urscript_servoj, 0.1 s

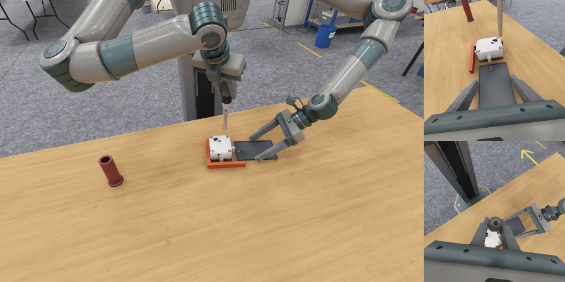R joints 64 36 -65 118 -80 91 124, 435 -71 225, -35 36 -87, 71 71 1, 32. L joints 78 32 -124 94 -37 26 -92, 506 25 17, -19 -70 -69, -96 26 0, 95. Torso joints 752. Base. Camera 995 -310 589, -69 23 -69, 31 95 0
servoj([1.1190, 0.6250, -1.1347, 2.0509, -1.3908, 1.5875, 2.1601]) # right
rq_move(191) # right
servoj([1.3700, 0.5517, -2.1688, 1.6411, -0.6493, 0.4493, -1.5998]) # left
rq_move(65) # left
set_torso([0.752])
set_base([0.000, 0.000, 0.0000])

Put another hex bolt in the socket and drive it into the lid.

servoj([1.1146, 0.6776, -1.1184, 2.1368, -1.3631, 1.5838, 2.1962]) # right
rq_move(210) # right
servoj([1.3680, 0.6087, -2.1528, 1.6250, -0.6521, 0.5061, -1.6326]) # left
rq_move(84) # left
set_base([0.000, 0.000, 0.0011])
